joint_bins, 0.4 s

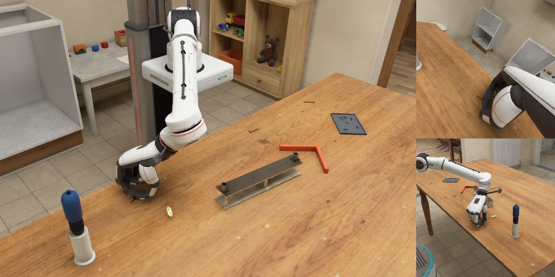R joints 40 68 45 -66 100 101, 520 -570 -3, 5 -12 -99, -94 -34 0, 0, tips 24 57 154, 27 74 156, 9 62 96, -14 58 85, -30 57 77. Torso joints 448. Base. Camera 1223 -973 717, -60 58 -55, 69 73 1

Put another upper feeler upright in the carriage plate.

128 126 128 127 130 126 0 129 129 128 128 128 128 128 129 128 128 129 127 128 129 127 128 128 128 128
